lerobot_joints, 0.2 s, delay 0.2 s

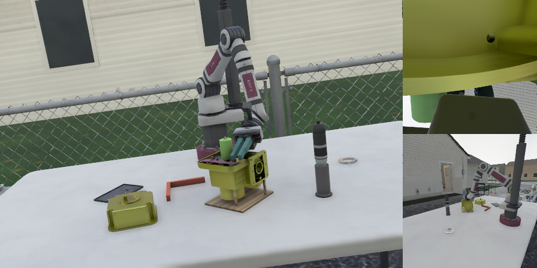R joints -24 48 115 -149 77 -32, 539 44 912, 88 -40 -24, 42 90 5, 10. Camera 1689 -28 1258, -97 -2 -23, 2 99 -14
{"j1.pos": -23.7, "j2.pos": 47.9, "j3.pos": 115.3, "j4.pos": -149.2, "j5.pos": 77.0, "j6.pos": -32.3, "grip.pos": 13}

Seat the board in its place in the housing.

{"j1.pos": -23.7, "j2.pos": 46.7, "j3.pos": 115.6, "j4.pos": -148.5, "j5.pos": 76.3, "j6.pos": -32.9, "grip.pos": 13}
